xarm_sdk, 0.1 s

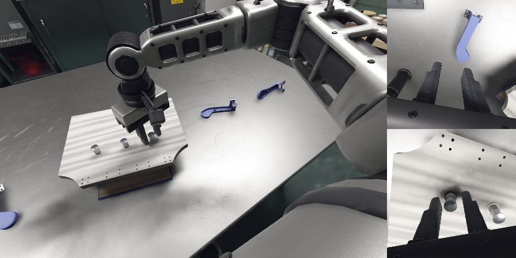R 415 -75 868, 0 -1 -100, -33 94 -1, 30. L 429 350 959, 0 0 -100, 42 -91 0, 30. Base. Head -28 48. Camera 110 -37 1211, 59 -31 -74, -47 -88 0
right.set_servo_cartesian([414.5, -75.1, 868.2, -179.5, -0.1, -160.8])
right.set_gripper_position(230)
left.set_servo_cartesian([429.3, 350.3, 958.7, -179.9, 0.0, 24.5])
left.set_gripper_position(230)
base.move(0.0, 0.0, 0.0)
head.move(-28.0, 48.0)

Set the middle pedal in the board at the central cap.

right.set_servo_cartesian([414.5, -75.1, 872.6, -179.6, -0.1, -160.8])
left.set_servo_cartesian([429.4, 350.3, 958.6, -179.9, 0.0, 24.5])
base.move(-0.1, -0.1, 0.0)
head.move(-27.8, 48.0)
